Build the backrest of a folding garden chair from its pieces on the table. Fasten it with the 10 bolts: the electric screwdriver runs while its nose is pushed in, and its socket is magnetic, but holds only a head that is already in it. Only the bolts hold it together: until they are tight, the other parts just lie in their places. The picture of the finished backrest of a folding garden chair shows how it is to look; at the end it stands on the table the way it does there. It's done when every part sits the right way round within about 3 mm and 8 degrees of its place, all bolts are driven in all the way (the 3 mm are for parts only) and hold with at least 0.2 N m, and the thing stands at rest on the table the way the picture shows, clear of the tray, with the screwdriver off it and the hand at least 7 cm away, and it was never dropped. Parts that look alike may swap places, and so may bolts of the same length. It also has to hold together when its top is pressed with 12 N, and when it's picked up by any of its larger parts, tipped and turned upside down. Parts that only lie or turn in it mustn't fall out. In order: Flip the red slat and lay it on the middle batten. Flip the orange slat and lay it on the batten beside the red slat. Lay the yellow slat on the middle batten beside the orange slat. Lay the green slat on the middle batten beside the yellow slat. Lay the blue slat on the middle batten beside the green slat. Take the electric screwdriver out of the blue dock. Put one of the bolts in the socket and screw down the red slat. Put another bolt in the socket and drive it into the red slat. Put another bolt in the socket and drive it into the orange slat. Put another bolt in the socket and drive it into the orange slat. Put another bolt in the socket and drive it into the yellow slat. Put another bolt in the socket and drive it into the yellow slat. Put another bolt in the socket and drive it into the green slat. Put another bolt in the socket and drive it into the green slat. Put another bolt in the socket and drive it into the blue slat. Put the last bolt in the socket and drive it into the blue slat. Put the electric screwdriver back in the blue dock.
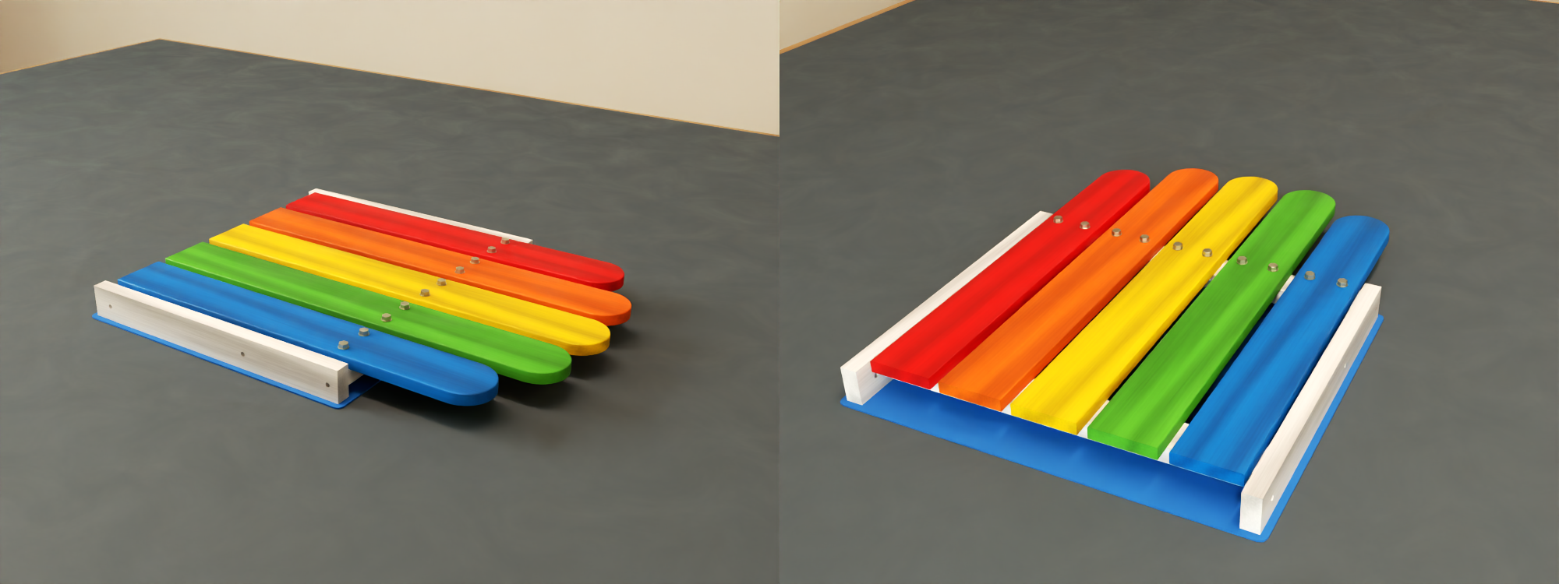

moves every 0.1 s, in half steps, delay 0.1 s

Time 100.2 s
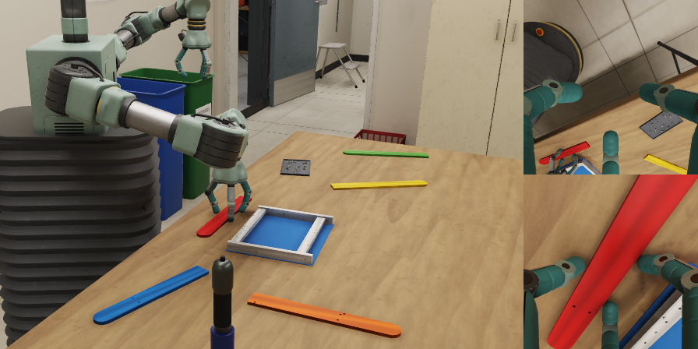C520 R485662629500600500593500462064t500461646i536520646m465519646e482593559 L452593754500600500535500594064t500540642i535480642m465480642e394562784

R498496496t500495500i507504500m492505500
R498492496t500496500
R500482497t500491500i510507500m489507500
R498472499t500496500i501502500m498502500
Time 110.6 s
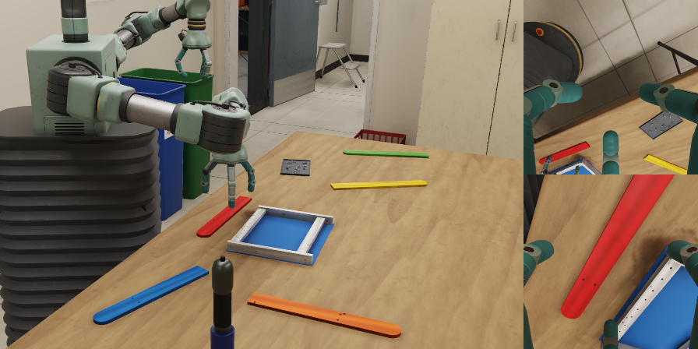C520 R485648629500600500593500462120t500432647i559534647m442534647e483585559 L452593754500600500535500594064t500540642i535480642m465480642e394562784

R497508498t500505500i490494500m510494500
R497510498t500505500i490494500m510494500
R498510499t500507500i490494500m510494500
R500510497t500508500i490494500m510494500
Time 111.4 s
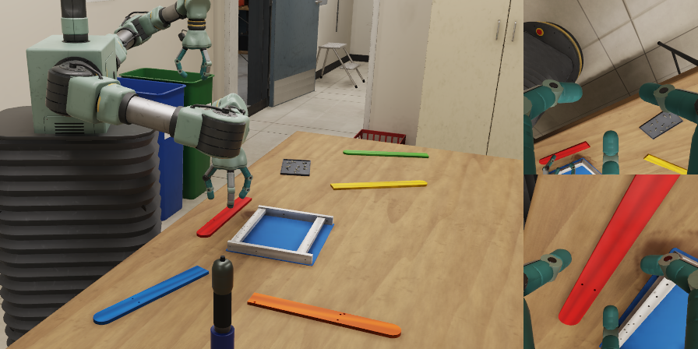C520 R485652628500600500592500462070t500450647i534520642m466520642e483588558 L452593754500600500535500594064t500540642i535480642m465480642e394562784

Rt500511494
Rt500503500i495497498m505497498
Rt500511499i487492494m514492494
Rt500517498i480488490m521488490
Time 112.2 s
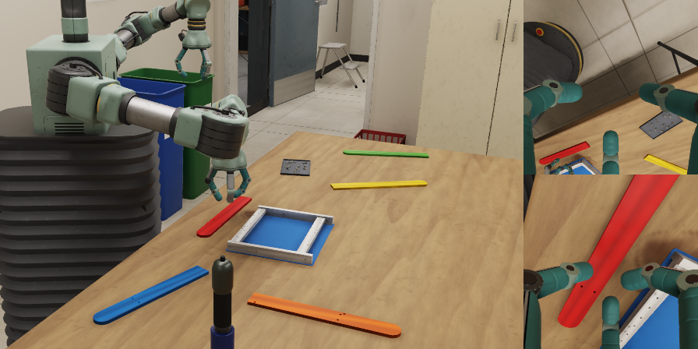C520 R485653629501600500592500461047t500464643i525515637m475515637e483588558 L452593754500600500535500594064t500540642i535480642m465480642e394562784

Rt500497497
Rt500497500
hold
Rt500500499
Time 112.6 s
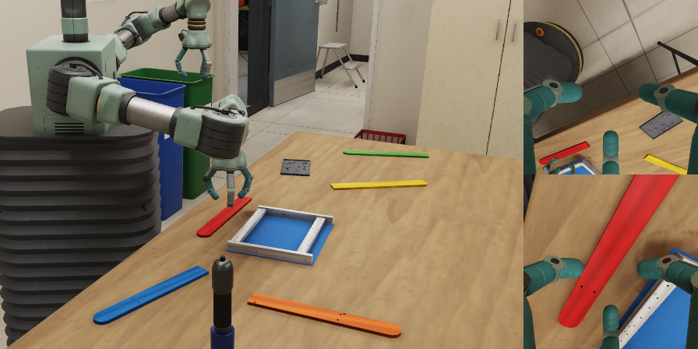C520 R485653629501600500592500461060t500461641i533519639m468519639e483588558 L452593754500600500535500594064t500540642i535480642m465480642e394562784

hold
hold
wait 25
R497506498
R497518498
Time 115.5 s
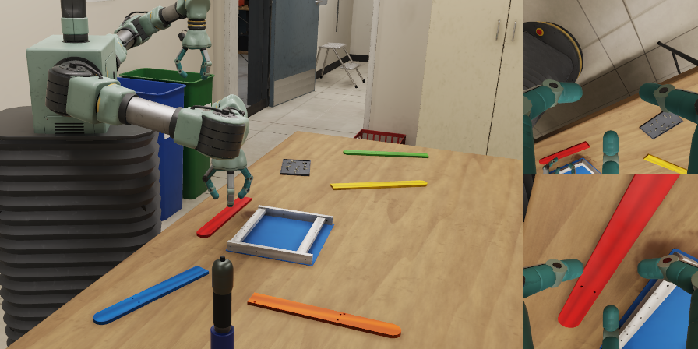C520 R485653629501600500592500461060t500462640i533519639m468519639e483588558 L452593754500600500535500594064t500540642i535480642m465480642e394562784

R498532499500498500500
R498540499
R498538499
R497532498
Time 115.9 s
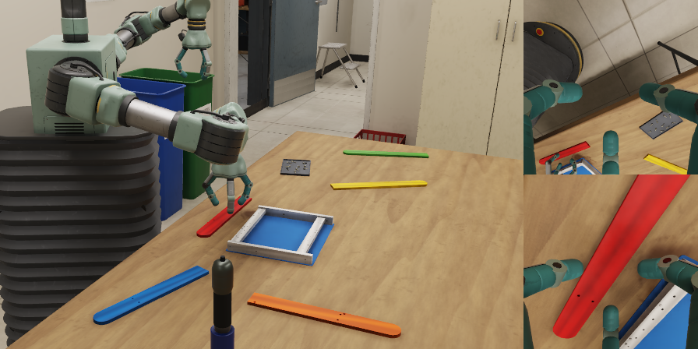C520 R485660629500600500593500462060t500462640i533519639m468519639e482592559 L452593754500600500535500594064t500540642i535480642m465480642e394562784

R500520497
R500514497
hold
Rt500501500i499500500
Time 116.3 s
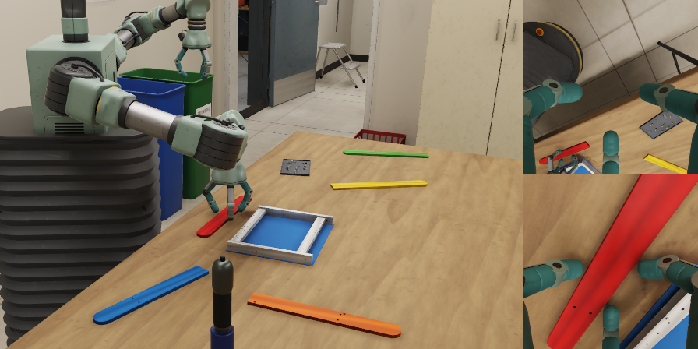C520 R485663629500600500593500462060t500462640i533519639m468519639e482594559 L452593754500600500535500594064t500540642i535480642m465480642e394562784

R498502499t500501499i499500499m500500499
R498506499t500503497i498499497m502499497
R497508498t500502499i497498499m503498499
R497508498t500503499i496497499m504497499
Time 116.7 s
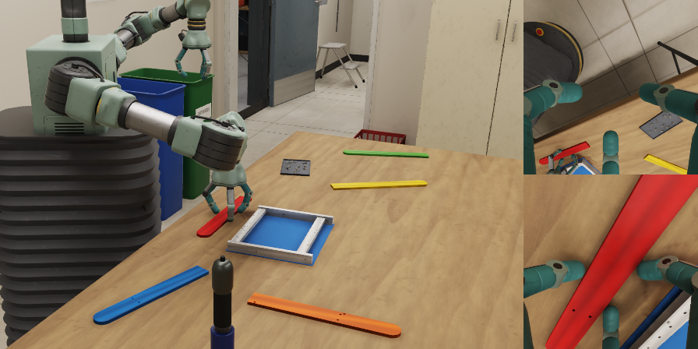C520 R485664629500600500593500462056t500464638i531518638m469518638e482595559 L452593754500600500535500594064t500540642i535480642m465480642e394562784

Rt500503500i496497499m504497499
R500506497m504498499
Rt500503500i497498499m503498499
Rt500503499i498499499m502498499
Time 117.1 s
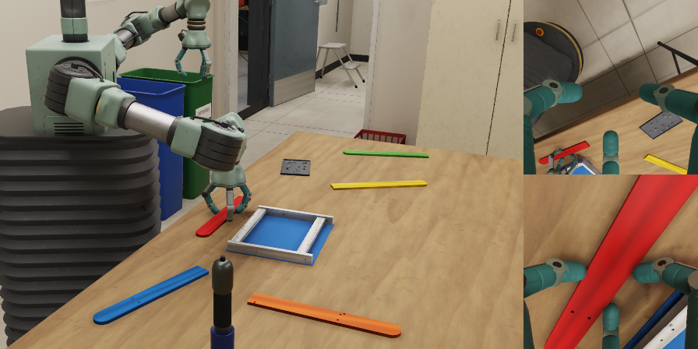C520 R485664629500600500593500462050t500465637i527516637m473516637e481595559 L451593754500600500535500594064t500540642i535480642m465480642e395562784

Rt500504499
Ri498499498m502499498
Rt500504498
hold
Rt500504498i499498498m501498498
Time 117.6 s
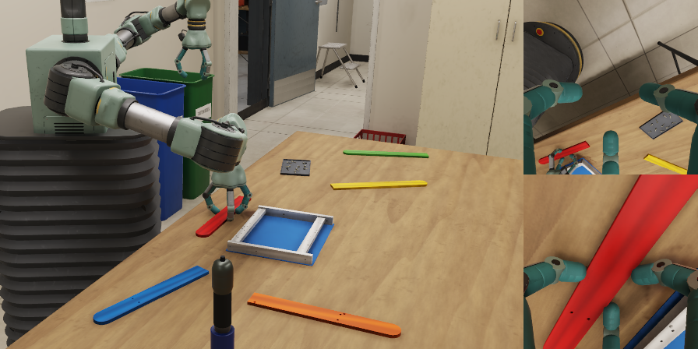C520 R485665629500600500593500462047t500465636i525516635m474516635e481595559 L452593754500600500535500594064t500540642i535480642m465480642e395562784

hold
R500492497t500504499
R500482497t500506496i498497496m502497496
R500464497
R497450498t500506497i497497497m503497497
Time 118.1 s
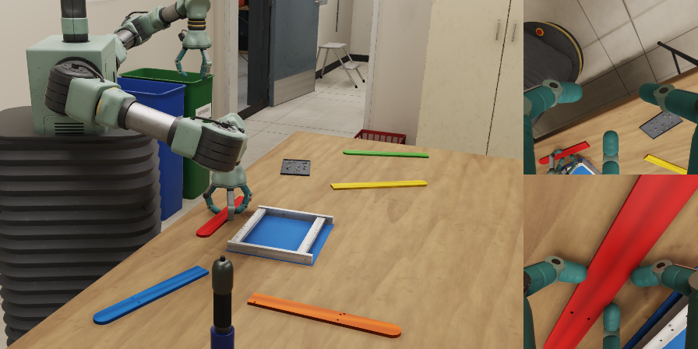C520 R485663629500600500593500462045t500467634i524515633m475515633e482594559 L452593754500600500535500594064t500540642i535480642m465480642e394562784

R497444498e507472500
R498452499
R498468499
R498482499
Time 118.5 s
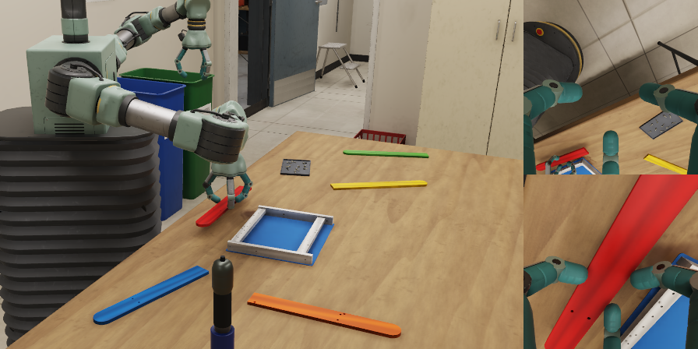C520 R485655628501600500593500462044t500467634i523516632m476516632e483589558 L451593754500600500535500594064t500540642i535480642m465480642e395562784

hold
hold
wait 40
R499492494500502500500
R500488493500504500500
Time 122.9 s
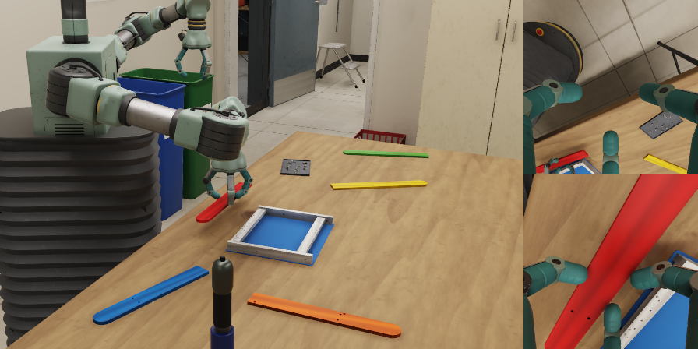C520 R485654629500600500593500462044t500467634i523516632m476516632e483589558 L452593754500600500535500594064t500540642i535480642m465480642e395562784

R507480480500516500500
R512478467500528500500
R521472443502546501500
R525472424502560501500
